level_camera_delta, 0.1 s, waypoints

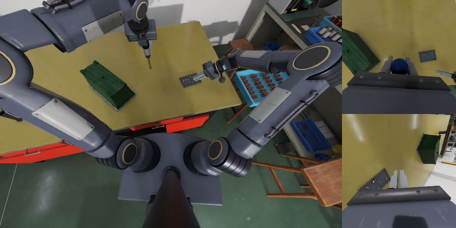R 150 555 469, -75 66 2, -66 -74 -7, 5. L -116 358 497, -5 88 47, 99 0 11, 35. Base. Camera 1470, 0 92 39, 100 0 0

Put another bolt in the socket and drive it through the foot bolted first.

R495519518540456479503 L428503524500494501465 B500500500
